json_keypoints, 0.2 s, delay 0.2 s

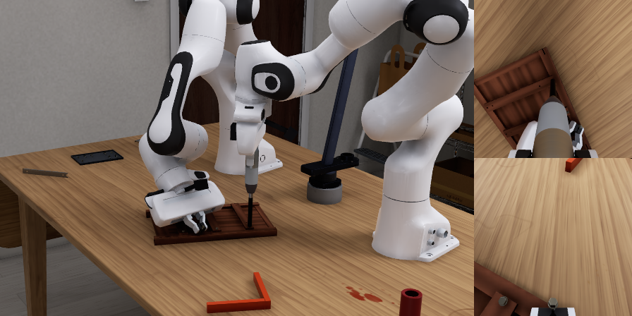R 455 57 36, -7 78 -63, 100 9 0, 2. L 333 104 209, 0 0 -100, 71 71 0, 32. Camera 1359 1529 774, -54 -78 -31, -83 56 2
{"right": {"points": [462.9, -36.4, 110.9, 443.7, 55.8, 35.8, 465.5, 57.7, 35.7]}, "left": {"points": [333.6, 104.2, 329.2, 351.7, 122.4, 209.1, 314.7, 85.5, 209.3]}}

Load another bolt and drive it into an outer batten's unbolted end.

{"right": {"points": [462.9, -36.4, 110.9, 444.6, 55.9, 35.8, 464.6, 57.7, 35.7]}, "left": {"points": [333.6, 104.2, 330.0, 340.4, 111.2, 210.0, 326.0, 96.8, 210.1]}}
